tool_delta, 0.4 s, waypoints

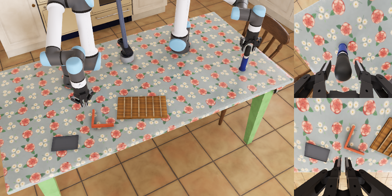R -363 1190 1069, 0 100 -1, 91 0 42, 10. L 659 1208 1559, 0 100 -3, -100 0 -3, 60. Camera 2151, -1 73 68, 100 1 0

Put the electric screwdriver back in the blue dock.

R500500500500500500501 L501500474500500500500
